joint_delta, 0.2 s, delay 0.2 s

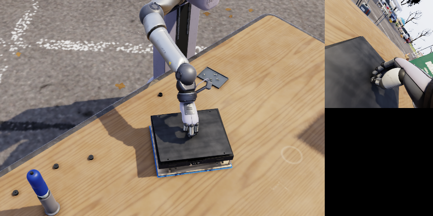R joints 116 72 50 63 -97 -45 32, 548 -563 852, 4 -5 -100, 82 -56 6, 3, tips 13 32 104, 20 48 105, 5 48 104, -8 36 47. Torso joints 656. Base. Camera 984 -1098 1788, -47 44 -77, 67 75 1

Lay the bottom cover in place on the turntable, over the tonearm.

R494499497499501508503497t501511496i498493498m499496498r500500500 B500500500
